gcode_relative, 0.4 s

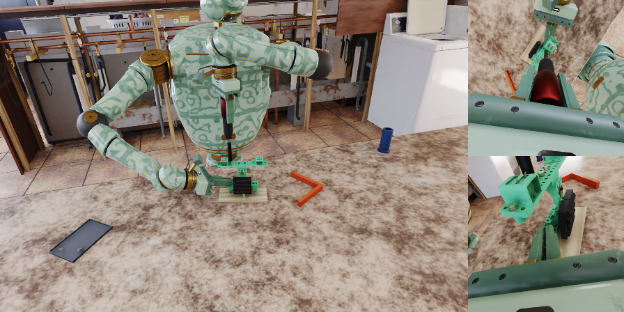R 401 -54 813, -17 93 -34, 98 18 0, 3. L 399 -40 1044, 1 0 -100, -98 -18 -1, 36. Base. Camera 1248 -181 1392, -86 16 -49, 21 98 -5

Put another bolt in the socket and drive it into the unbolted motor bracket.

T1 G91 G1 X10.6 Y-47.5 Z21.6 A-5.9 B1.9 C-1.2 S18.1
T2 G91 G1 X0.0 Y0.0 Z0.0 A0.0 B0.0 C0.0 S0.0
